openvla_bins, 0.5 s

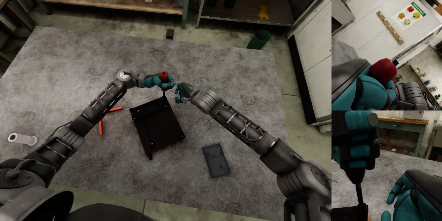R 51 -73 717, -49 30 81, 2 -93 36, 7, tips 17 32 106, 18 63 108, 6 44 74, -10 40 66. L 33 -84 582, 67 68 -30, -74 63 -22, 0, tips 35 -62 103, 20 -36 70, 6 -35 69, -9 -31 64. Base. Camera 737, 0 -36 -93

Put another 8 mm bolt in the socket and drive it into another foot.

128 128 128 128 128 128 18 128 128 128 128 128 128 128 128 128 128 128 128 127 128 130 126 130 127 0 128 128 128 128 128 128 127 127 129 128 128 128 128 128 128
